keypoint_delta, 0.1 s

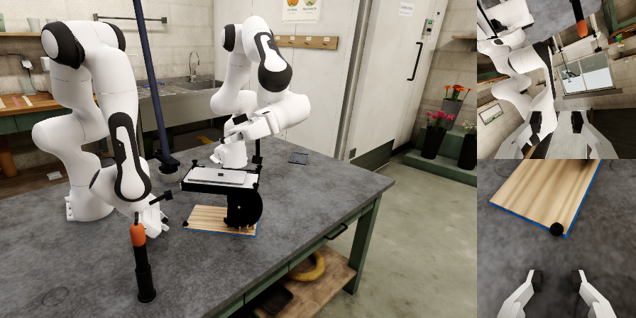R -251 621 829, 66 72 21, 29 1 -96, 33. L -31 287 781, -88 29 -37, 27 -33 -90, 37. Camera 649, 1 41 91, 100 -2 0

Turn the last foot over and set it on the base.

R506498503498504492495504501 L500500500
